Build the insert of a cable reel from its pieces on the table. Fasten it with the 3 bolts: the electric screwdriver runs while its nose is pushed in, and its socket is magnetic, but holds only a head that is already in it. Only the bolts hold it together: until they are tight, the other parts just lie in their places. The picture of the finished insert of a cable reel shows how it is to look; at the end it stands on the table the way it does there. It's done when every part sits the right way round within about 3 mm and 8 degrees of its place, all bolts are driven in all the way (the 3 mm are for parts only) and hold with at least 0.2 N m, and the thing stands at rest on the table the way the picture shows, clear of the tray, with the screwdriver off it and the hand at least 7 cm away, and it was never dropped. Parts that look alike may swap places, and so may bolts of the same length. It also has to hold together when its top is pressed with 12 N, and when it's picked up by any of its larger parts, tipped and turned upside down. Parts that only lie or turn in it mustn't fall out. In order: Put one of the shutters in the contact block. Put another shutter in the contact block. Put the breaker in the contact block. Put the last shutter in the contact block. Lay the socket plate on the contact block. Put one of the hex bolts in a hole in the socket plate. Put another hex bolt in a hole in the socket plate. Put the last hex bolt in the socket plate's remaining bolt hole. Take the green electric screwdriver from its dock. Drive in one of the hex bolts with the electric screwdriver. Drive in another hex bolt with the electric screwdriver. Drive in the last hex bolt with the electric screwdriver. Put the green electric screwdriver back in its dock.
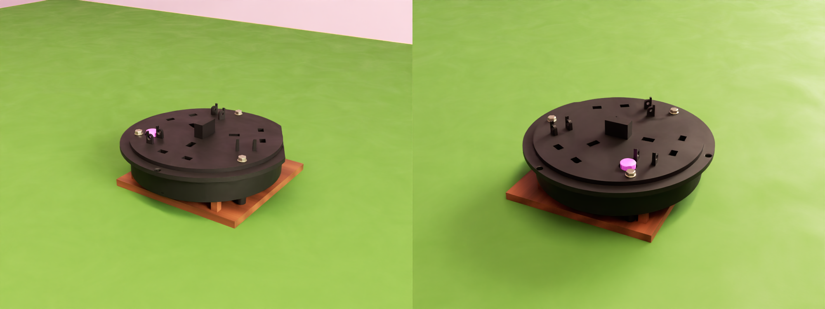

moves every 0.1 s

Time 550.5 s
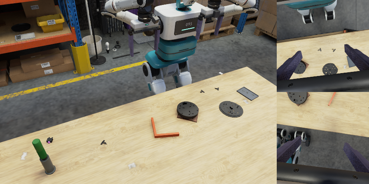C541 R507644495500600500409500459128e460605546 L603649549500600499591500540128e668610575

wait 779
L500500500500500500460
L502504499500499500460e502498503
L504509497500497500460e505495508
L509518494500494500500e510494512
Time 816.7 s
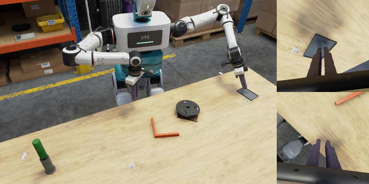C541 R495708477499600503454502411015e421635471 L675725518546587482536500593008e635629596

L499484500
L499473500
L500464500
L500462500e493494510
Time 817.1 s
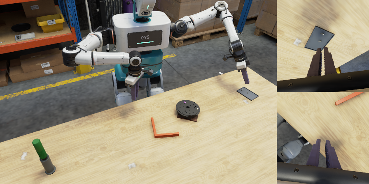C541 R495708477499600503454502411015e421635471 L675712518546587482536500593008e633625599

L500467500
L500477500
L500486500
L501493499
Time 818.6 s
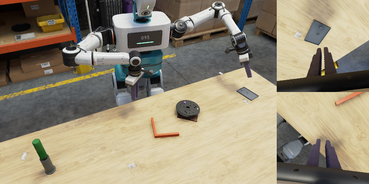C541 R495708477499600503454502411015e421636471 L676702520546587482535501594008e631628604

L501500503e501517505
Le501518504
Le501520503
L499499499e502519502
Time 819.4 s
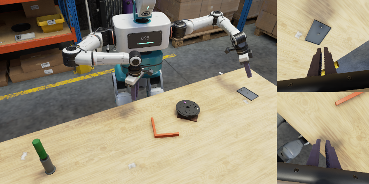C541 R495709477499600503454502411015e421636471 L675702519546587482536500593008e632643606

Re500499500 L499499497500501500500
L499499498e501505499
hold
hold
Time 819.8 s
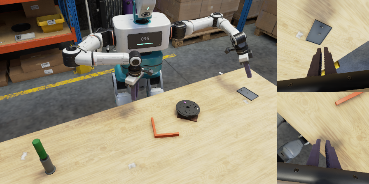C541 R495708477499600503454502411015e421636471 L675702519545587482537501593008e632646605

L500499500
hold
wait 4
L500505500
L499511500
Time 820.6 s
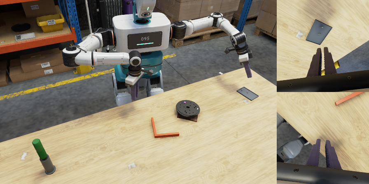C541 R495708477499600503454502411015e421636471 L675703519545587482537500593008e632645605

L499522500
L500532501
L500539501
L500542501
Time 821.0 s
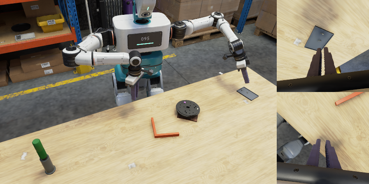C541 R495708477499600503454502411015e421636471 L675715519546587482536500593008e633644605

L499534500
L499521500
L500509500
Le500504500
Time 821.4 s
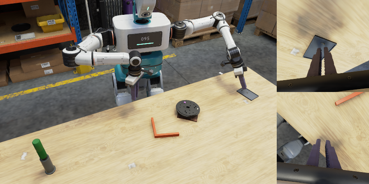C541 R495708477499600503454502411015e421636471 L675726519546587482536500593008e634644602

hold
hold
hold
hold
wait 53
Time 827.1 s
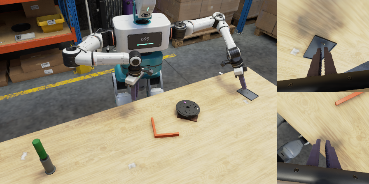C541 R495708477499600503454502411015e420637471 L675726519545587482537500593008e634645603

L500500500499497501500
L500499500496492503500
L500498499492484506500
L499498500488476509500
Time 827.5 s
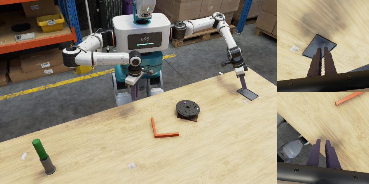C541 R495708477499600503454502411015e420637471 L675725519544588482524508597008e634645603

L499498500485468513500
L499496500483462515500
L498495499483459515500e500506501
L499496500485459515500
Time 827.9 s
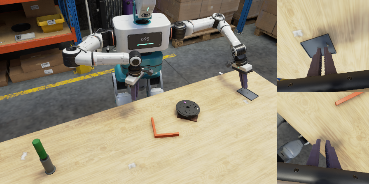C541 R495708477499600503454502411015e420637471 L674724519534592482467530589008e634647603

L499496500486459516500
L498496500487457516500
L498495500488457516500
L499495500489458516500e501505498
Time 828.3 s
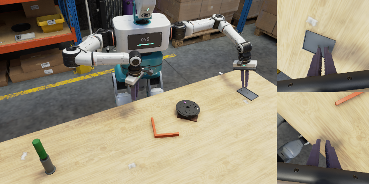C541 R495708477499600503454502411015e420637471 L674722519523596481414529543008e634647602

L500496500491458516500
L500497500492456516500
L500498500494455517500
L500500501495454517500
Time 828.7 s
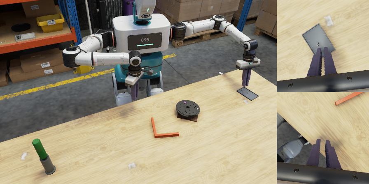C541 R495708477499600503454502411015e420637471 L674721519510598481403506477008e635648600

L500502501496455516500
L500503501498457516500
L499504500500457516500
L499505500501455517500
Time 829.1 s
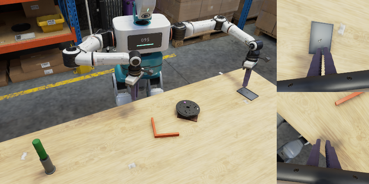C541 R495708477499600503454502411015e420637471 L673722520498598481440484422008e636648597

L499505500502455516500
L499505501503457516500
L498505500504457516500
L498505500506456517500
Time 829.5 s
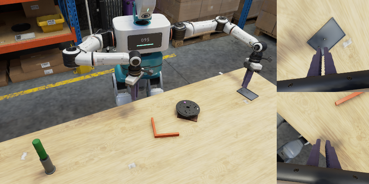C541 R495708477499600503454502411015e420637471 L672724520487597480507481402008e637648593

L499504500507460515500
L499504500507466513500
L499503501505474510500
L499501500504482507500
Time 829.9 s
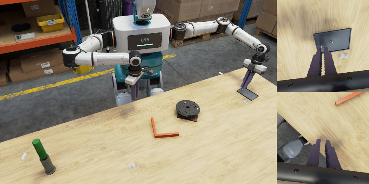C541 R495708477499600503454502411015e420637471 L672726520478595480554495416008e639648589

L499500500502490504500
hold
hold
hold
hold
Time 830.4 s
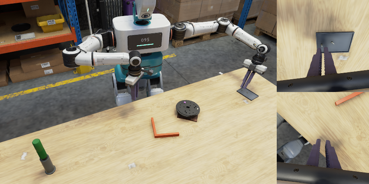C541 R495708477499600503454502411015e420637471 L672726520476595479565500424008e639648589

hold
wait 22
L500500500500501499510
L500499501500505498500
L500497501499510496500
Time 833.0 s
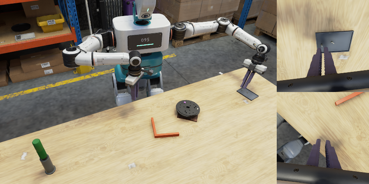C541 R495708477499600503454502411015e420637471 L672725520477595480562499422008e639648589

L499495501498520492500
L499493502497531489500
L499491502497539487500
L499489503498543485500
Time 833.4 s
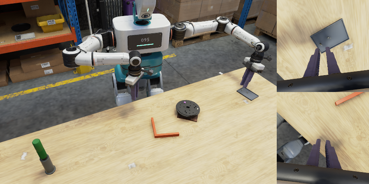C541 R495708477499600503454502411015e420637471 L671723520484597485522488403018e638647591

L499488503499546485500
L499488503501547487500
L499489502502546488500
L499491503503544488500e499502504
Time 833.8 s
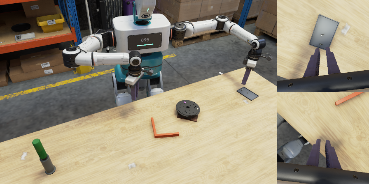C541 R495708477499600503454502411015e420637471 L671717522499600492445493417018e637646594

L500497503503534491500
L500505501502522495500
L500513500501512498500
L500518500
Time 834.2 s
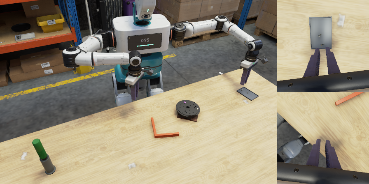C541 R495708477499600503454502411015e420638471 L671720522504600495422500437018e637647595

L501518499
L501516498500500500500
L501511499
L500507500
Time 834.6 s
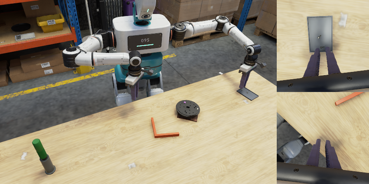C541 R495708477499600503454502411015e420638471 L671726522504600495422500437018e637647593

L500503500
hold
hold
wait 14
L503503497
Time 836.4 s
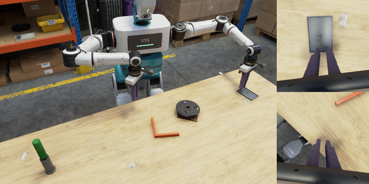C541 R495708477499600503454502411015e420638471 L671726522504600495422500437018e637647593

L506507494500499500500
L507511493
L506512494
L504510496
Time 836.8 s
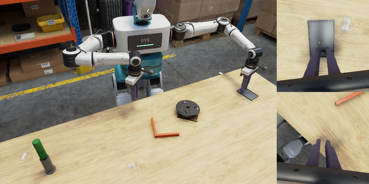C541 R495708477499600503454502411015e420638471 L674731519504600495423500436018e639648589

L502507498
L500504499
hold
hold
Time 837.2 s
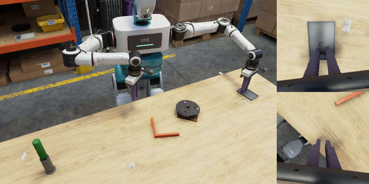C541 R495708477499600503454502411015e420638471 L675732519504600495423500436018e639648588

L500501500500500500491
hold
hold
hold
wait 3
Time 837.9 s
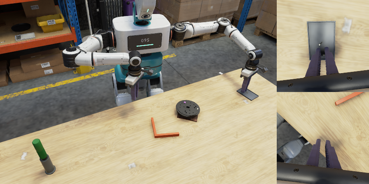C541 R495708477499600503454502411015e420638471 L675732519504600495423500436013e639648588

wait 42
L500499500
L499495500500499500500
L497490498500498500500
L495486495500496500500
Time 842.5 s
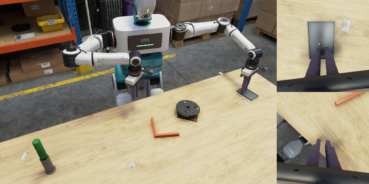C541 R495708477499600503454502411015e420638471 L674730518504600495424500435013e639648589

L491487489500490500500
L486491481500483500500
L478497472501476501500
L472500465501471501500
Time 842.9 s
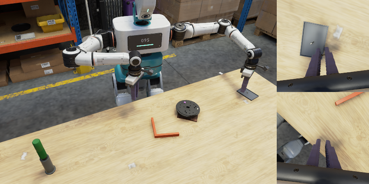C541 R495708477499600503454502411015e420638471 L668726511505600496442500418013e640649584

L471502463500470500500
L473503465500472499500e503503470
L478506472500477500500
L483509479499482500500
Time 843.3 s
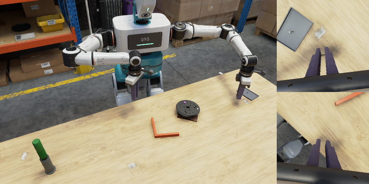C541 R495708477499600502454502411015e421637471 L656727496506600499479501402013e641652571

L490511488499489500500
L495510494499495500500
L498508498500498500500
L500506499500499500500
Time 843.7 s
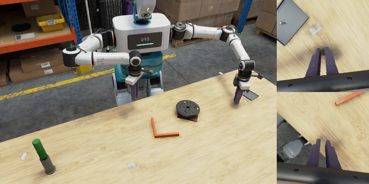C541 R495708477499600503454502411015e420637471 L653732493506600499490500400013e641653567

hold
hold
hold
L500500500
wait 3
L500501500
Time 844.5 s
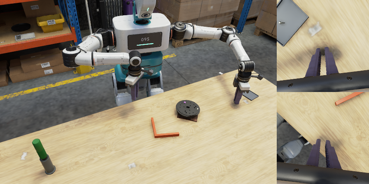C541 R495708477499600503454502411015e420637471 L653733492506600499491500400013e641654567

L500502500
hold
L500501500
L500502501
hold
L500500500
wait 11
L500500500500500500514
L500500500500500500505
hold
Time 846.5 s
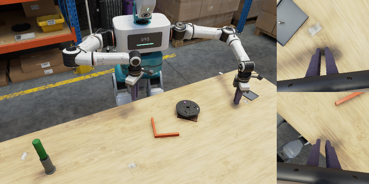C541 R495708477499600503454502411015e420637471 L653733492506600499491500400013e641654567

hold
hold
hold
L500498500
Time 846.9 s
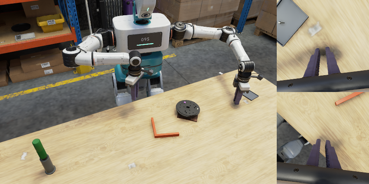C541 R495708477499600503454502411015e420637471 L653733492506600499491500400018e641654567

L499495500
L499491500499498500500
L499488500498495500500
L499487500496489501491
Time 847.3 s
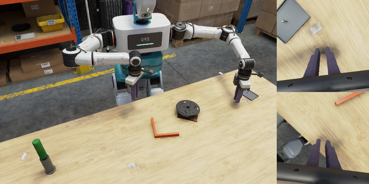C541 R495708477499600503454502411015e420637471 L652729492506600497497497400018e641653568

L498489501493481503500
L498493501490472505500
L498498500487463508500
L497501500485458510500
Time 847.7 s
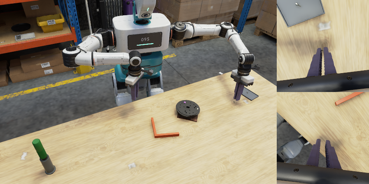C541 R495708477499600503454502411015e420637471 L651726492502598482543483411007e641650577

L497502500485457512500
L498501500486458515500
L498501500487461517500
L498501500488465516500
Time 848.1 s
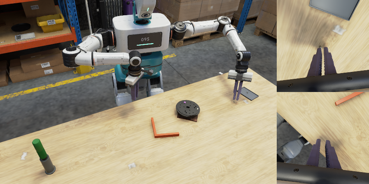C541 R495708477499600503454502411015e420637471 L650727492497593462589485457007e639646588

L498501500490469515500
L499500500492476513500
L499500500495483510500e497500509
L500500500497490506500
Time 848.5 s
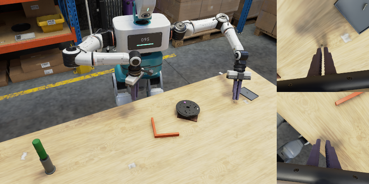C541 R495709477499600503454502411015e420637471 L650727492496588452599499490007e637644594

hold
hold
hold
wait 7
L499502499
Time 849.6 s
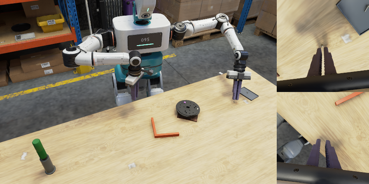C541 R495708477499600503454502411015e420637471 L650727492496587451600500491007e637644595

L498506496
L498509494
L499510494
L500509495
